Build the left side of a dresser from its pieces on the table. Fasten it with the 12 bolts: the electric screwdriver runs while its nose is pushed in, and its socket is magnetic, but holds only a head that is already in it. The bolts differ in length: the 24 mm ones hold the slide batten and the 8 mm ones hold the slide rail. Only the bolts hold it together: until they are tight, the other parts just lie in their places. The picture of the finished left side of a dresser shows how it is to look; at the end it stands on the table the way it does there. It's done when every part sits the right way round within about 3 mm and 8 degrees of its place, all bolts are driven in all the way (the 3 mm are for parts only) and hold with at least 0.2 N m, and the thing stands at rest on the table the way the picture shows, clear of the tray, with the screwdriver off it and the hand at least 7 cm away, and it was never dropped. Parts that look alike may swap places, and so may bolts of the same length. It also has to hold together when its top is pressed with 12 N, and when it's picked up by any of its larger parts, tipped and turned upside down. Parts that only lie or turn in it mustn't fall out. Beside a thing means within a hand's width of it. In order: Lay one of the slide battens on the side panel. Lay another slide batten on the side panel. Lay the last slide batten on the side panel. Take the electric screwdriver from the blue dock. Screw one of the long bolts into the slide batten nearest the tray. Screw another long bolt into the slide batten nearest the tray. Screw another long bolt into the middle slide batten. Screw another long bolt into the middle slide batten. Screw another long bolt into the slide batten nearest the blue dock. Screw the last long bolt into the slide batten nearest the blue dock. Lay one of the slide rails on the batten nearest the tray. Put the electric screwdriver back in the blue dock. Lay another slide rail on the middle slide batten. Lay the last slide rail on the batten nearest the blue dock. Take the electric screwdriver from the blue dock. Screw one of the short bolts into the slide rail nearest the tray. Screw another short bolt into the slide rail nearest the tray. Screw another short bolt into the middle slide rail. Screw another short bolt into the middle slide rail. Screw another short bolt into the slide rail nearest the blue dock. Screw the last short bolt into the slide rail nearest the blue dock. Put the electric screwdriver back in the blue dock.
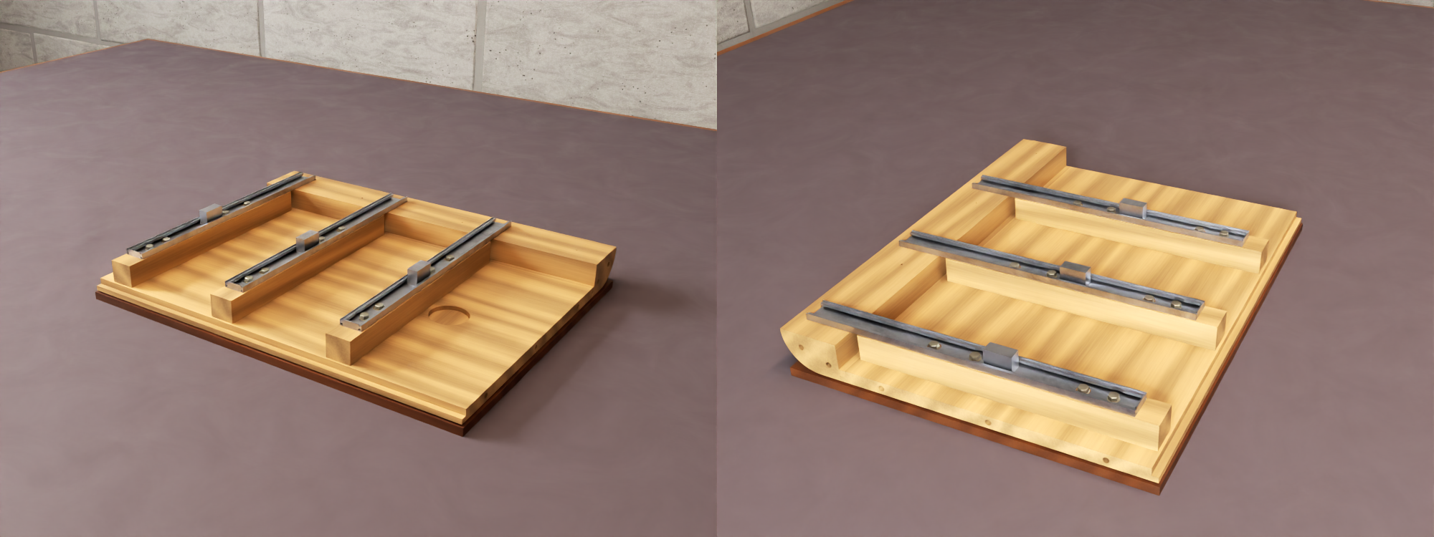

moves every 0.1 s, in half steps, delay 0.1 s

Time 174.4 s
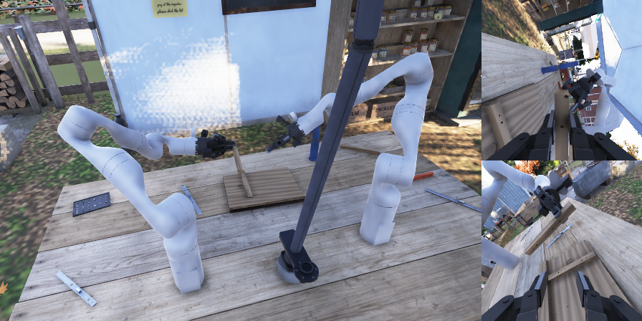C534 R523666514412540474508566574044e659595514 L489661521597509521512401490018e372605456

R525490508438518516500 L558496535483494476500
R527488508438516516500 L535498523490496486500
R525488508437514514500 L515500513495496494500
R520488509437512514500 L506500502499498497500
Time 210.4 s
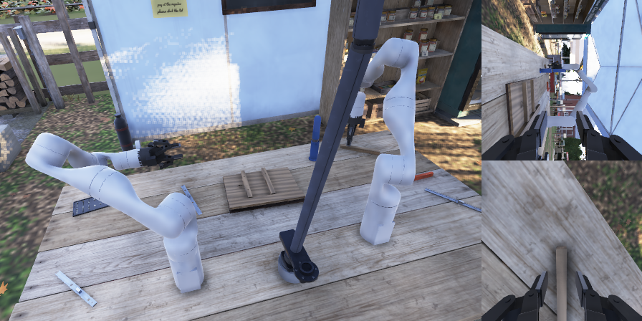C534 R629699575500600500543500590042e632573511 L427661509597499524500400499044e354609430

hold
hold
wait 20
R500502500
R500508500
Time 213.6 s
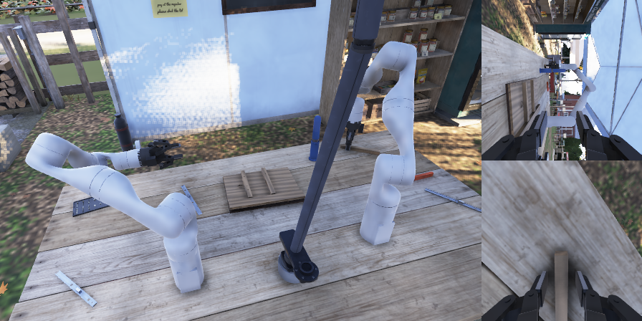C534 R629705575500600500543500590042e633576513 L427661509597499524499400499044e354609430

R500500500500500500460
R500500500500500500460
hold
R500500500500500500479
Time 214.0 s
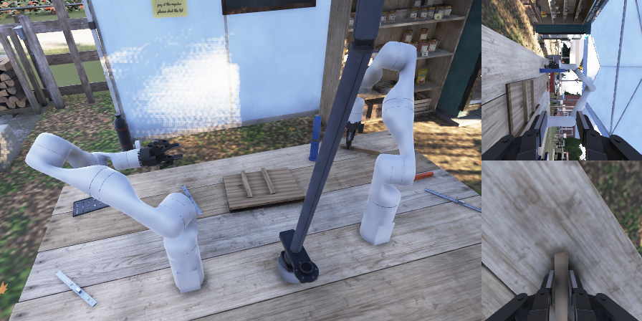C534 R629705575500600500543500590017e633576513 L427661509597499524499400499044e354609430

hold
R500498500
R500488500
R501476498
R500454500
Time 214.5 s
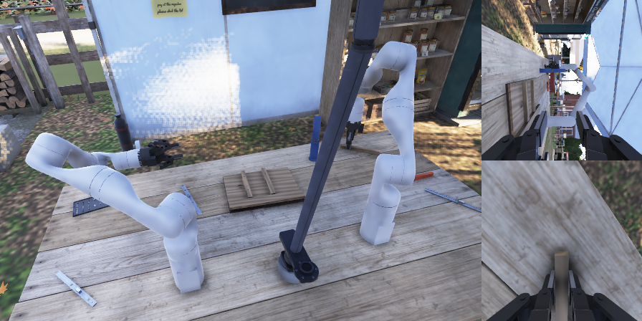C534 R629703575500600500543500590017e632574512 L427661509597499524499400499044e354609430

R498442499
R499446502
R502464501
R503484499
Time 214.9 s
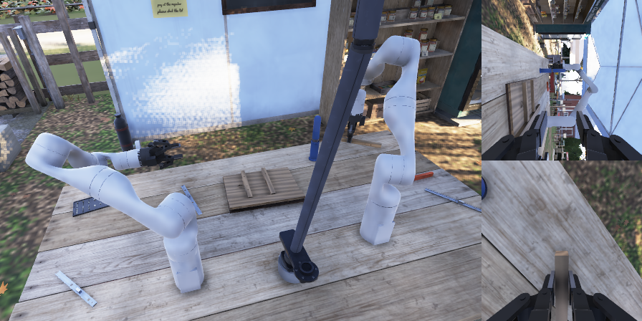C534 R629693574500600500543500590017e632570508 L427661509597499524499400499044e354609430

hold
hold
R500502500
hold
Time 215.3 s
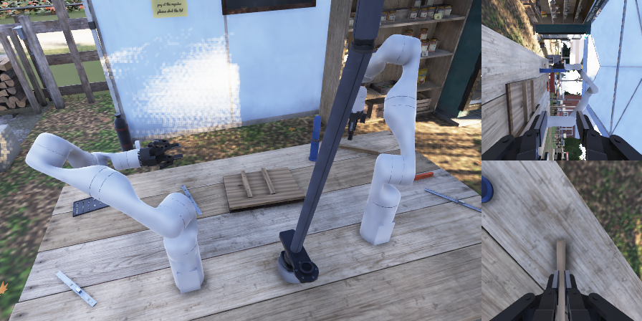C534 R629691575500600500543500590000e632569508 L427661509597499524499400499044e354609430

hold
R500500500500500500540
R500500500500500500540
R500500500500500500540
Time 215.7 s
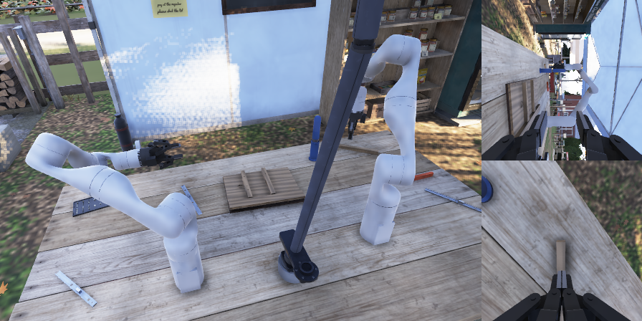C534 R629691575500600500543500590004e632569508 L427661509597499524499400499044e354609430

R500500500500500500527
hold
hold
hold
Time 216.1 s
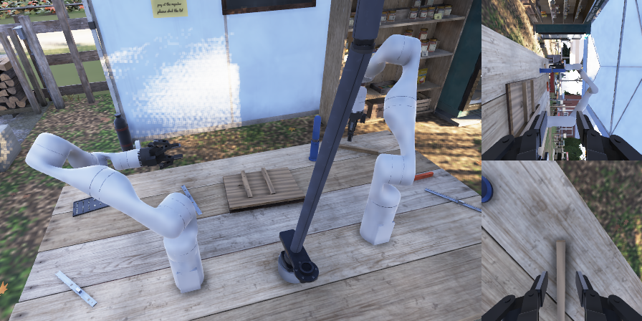C534 R629691575500600500543500590042e632569508 L427661509597499524499400499044e354609430

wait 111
R498502499
R496508501
R496518501
R496530501
R495532503
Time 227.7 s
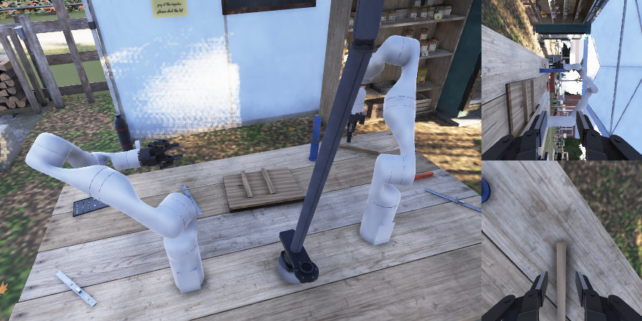C534 R628695575500600500543500590042e632571510 L427661509597499524499400499044e354609430

R495524503
R500514500
hold
hold
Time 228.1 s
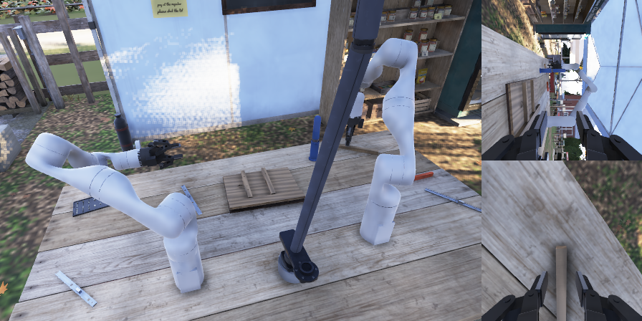C534 R628699575500600500543500590042e632573511 L427661509597499524499400499044e354609430

R500500500
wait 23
R500502500
R500506500
R498514499
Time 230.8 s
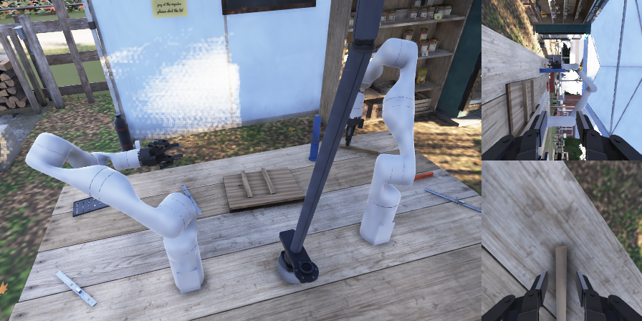C534 R628699575500600500543500590042e632573511 L427661509597499524499400499044e354609430

R498522499
R498526499
R500522500
R498516499
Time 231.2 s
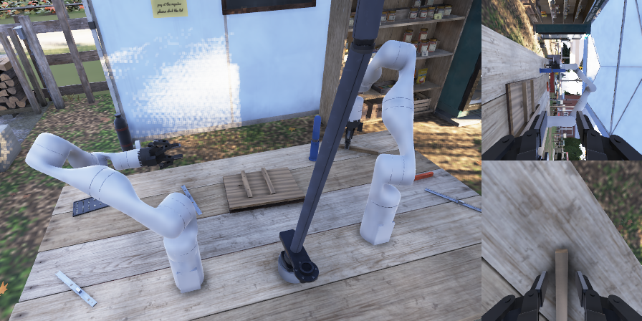C534 R627704575500600500543500590042e632576513 L427661509597499524499400499044e354609430

hold
hold
R502500501
R502500501500500500460
R502500501500500500460
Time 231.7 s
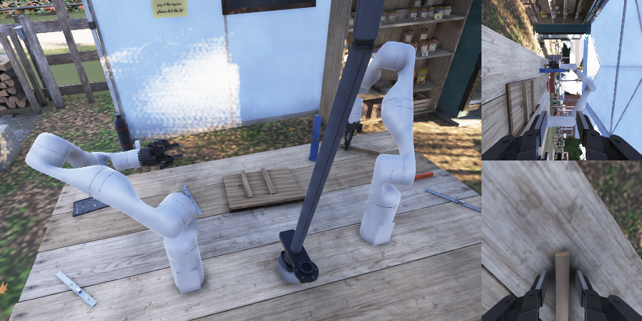C534 R627705575500600500543500590042e632576513 L427661509597499524499400499044e354609430

R500500500500500500460
R500500500500500500468
hold
hold
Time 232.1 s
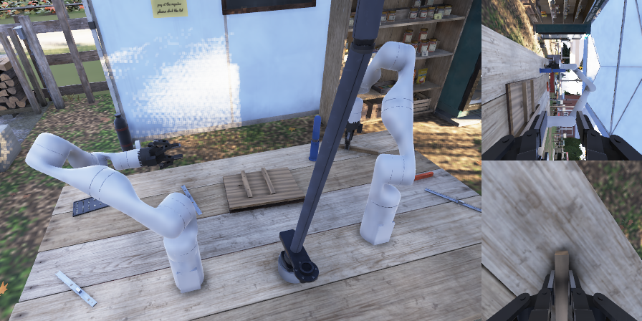C534 R627705575500600500543500590017e632576514 L427661509597499524499400499044e354609430

R500498500
R500486500
R500470500
R500450500
R498440499
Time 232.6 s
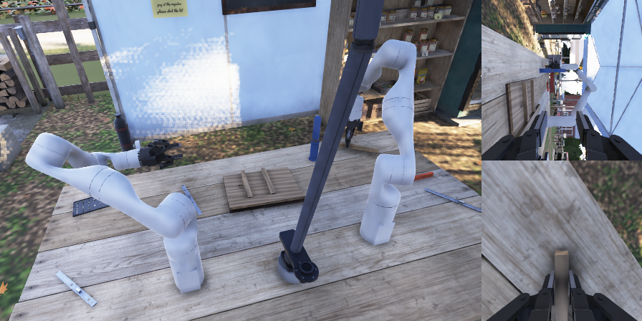C534 R627699575500600500543500590017e631573511 L427661509597499524499400499044e354609430

R500448500
R500466500
R501488498
hold
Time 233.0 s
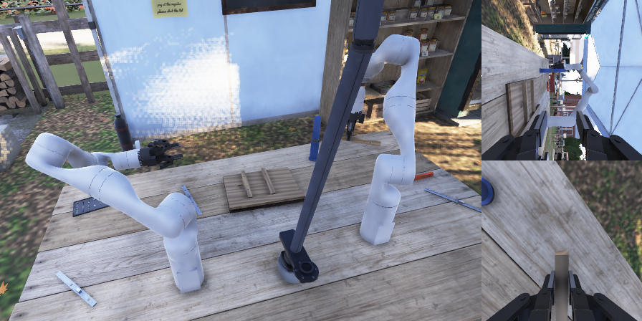C534 R627691575500600500543500590017e631569508 L427661509597499524499400499044e354609430

hold
hold
R500500500
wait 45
R497496495500502500500 L504498499499500502500
R492492485499504502500 L515492500498500506500
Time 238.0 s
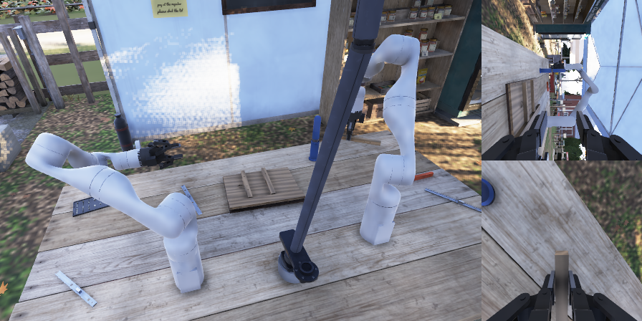C534 R627691575500600500543500590017e631569508 L427661509597499524500400499044e354609430

R482480471499506504500 L536482499496500513500
R473468454496508507500 L561470498495500523500
R460460439497510510500 L578460497492500531500
R451458428494512511500 L586454493491500535500
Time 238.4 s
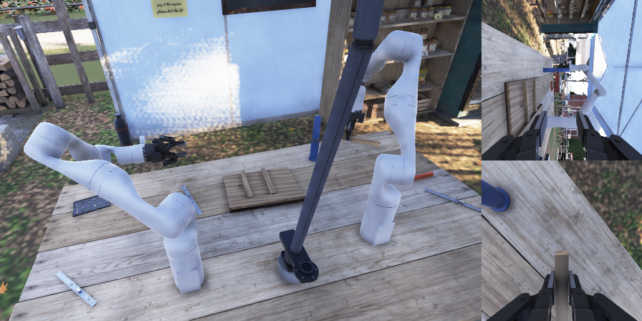C534 R622686567496600499547503588017e630562501 L437656509596512524512401503044e362591430

R446456426494514513500 L589456490491500537500
R445452428494514513500 L595460492490500539500
R446456426494516513500 L597464493490500539500
R441458427494516513500 L597468493492500539500
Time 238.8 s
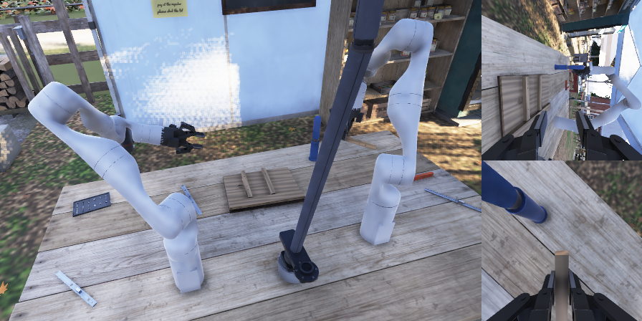C534 R609675549486599496557512581017e628551488 L459646507588542521541409510044e384563429

R440460431494514513500 L594474494492500539500
R437462434491514514500 L594480496492500537500
R433464439491514514500 L587492496492500533500
R428466442491516514500 L576508499495500523500
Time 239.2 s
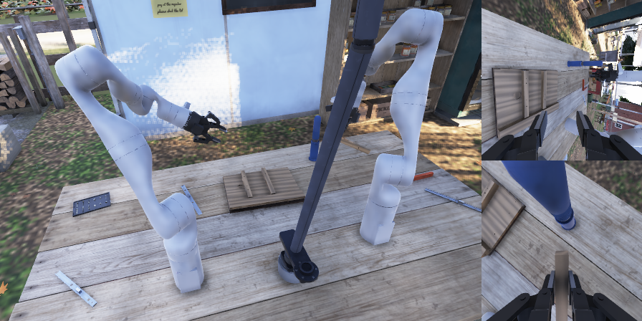C534 R597668536477597494563520575017e625544477 L477642506575563518561423515044e411546428

R421466444491516514500 L561524505498498514500
R416468446489516515500 L553536506
R411470455489516515500 L544536506501500503500
R406474464489516515500 L532532506499500502500
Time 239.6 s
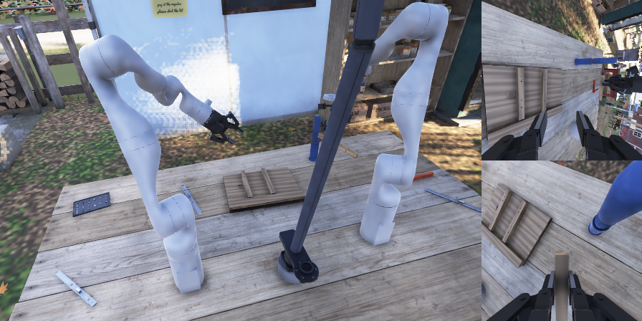C534 R580661524466594491570531565017e621540469 L491648507569570517568429517044e417546433

R402478473489518515500 L522520505
R400482479487518515500
R398486485487516515500
R400492492487516515500
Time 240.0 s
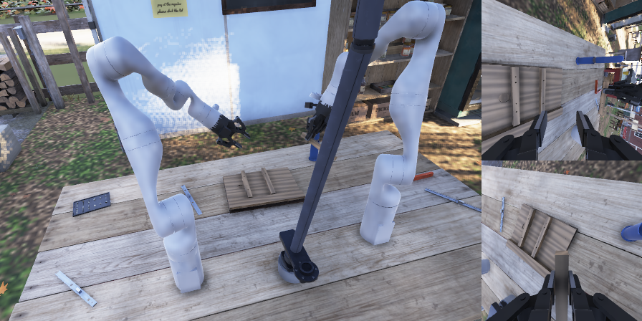C534 R556656518454588487574546550017e617540470 L495651507569571517569429517044e417547436

R401496496487514515500
R400500504488514513500e490518545
R399504514489514513500
R399508521489514513500
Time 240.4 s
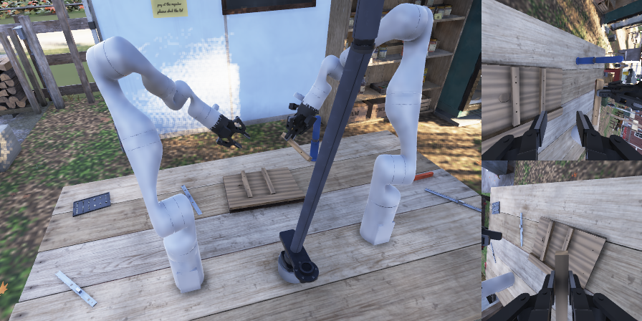C534 R537656519446583485574555539017e614544479 L494651507569571517569429517044e417547436

R401510521488514513500
R401512521488514513500
R405512522488512511500
R411512524490512512500
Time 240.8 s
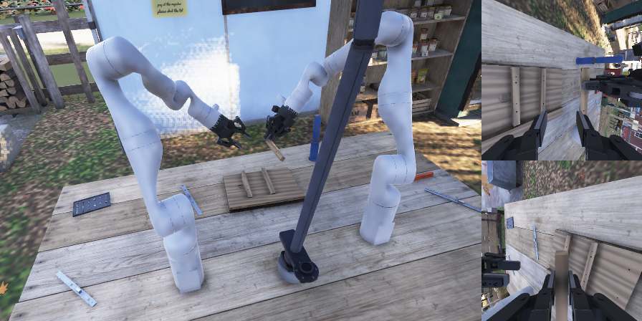C534 R515658523437576483571565526017e607551492 L494651507569571517569429517044e418547436

R426510523493510510500
R448508517494506506500
R471504512497504503500
R489502507
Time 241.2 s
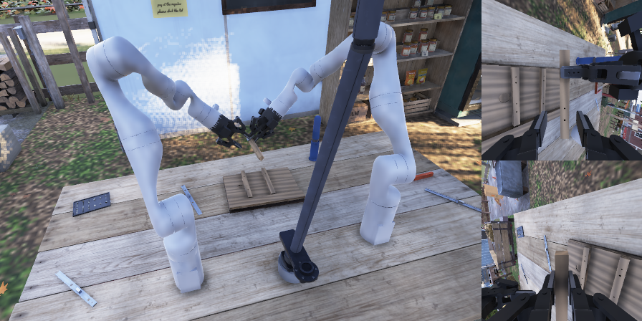C534 R501660527432571482569570518017e602557498 L494651507569571517569429517044e418547436

hold
R500500500
hold
hold
